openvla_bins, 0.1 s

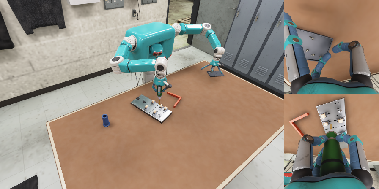R 117 -26 1067, 4 69 72, -98 -10 14, 28, tips 0 -21 122, 22 0 122, 0 20 123, -19 0 122. L 687 -222 1575, -9 83 55, -35 49 -80, 9, tips 0 11 111, 94 0 110, 0 -11 111, -96 0 108. Base. Camera 895, 0 -76 -65

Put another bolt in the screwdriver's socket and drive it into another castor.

121 133 124 123 116 122 26 128 128 128 128 128 128 128 128 128 128 128 128 141 125 135 135 110 108 18 128 128 128 128 128 128 128 128 128 128 128 128 128 128 128
